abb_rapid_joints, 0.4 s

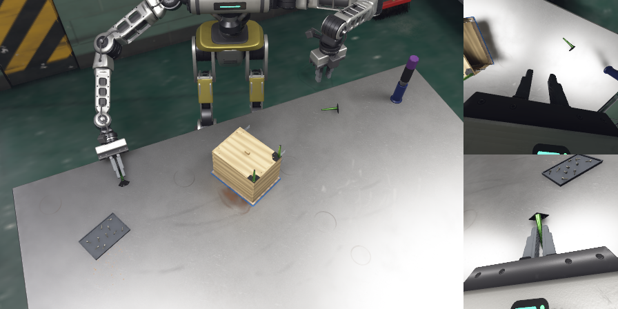R joints 42 58 -65 61 -29 18 -84, 593 -419 775, 81 31 -50, 36 -93 1, 8. L joints 113 65 -93 106 104 -104 68, 400 311 1057, 0 1 -100, -44 90 1, 30. Torso joints 381. Base. Camera 1468 -22 2148, -57 1 -82, 3 100 -1
T_ROB_R: MoveAbsJ [41.6,58.3,-64.6,61.3,-29.3,18.5,-84.0], vmax, fine, tool0;
T_ROB_R: g_MoveTo 7.6;
T_ROB_L: MoveAbsJ [112.8,65.1,-92.8,106.2,104.4,-104.4,68.4], vmax, fine, tool0;
T_ROB_L: g_MoveTo 30.0;
Set_torso [380.7];
Set_base [0.0,0.0,0.0];

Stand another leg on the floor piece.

T_ROB_R: MoveAbsJ [49.6,63.8,-73.4,69.1,-34.5,15.8,-75.0], vmax, fine, tool0;
T_ROB_R: g_MoveTo 0.0;
Set_base [-0.2,0.0,0.0];
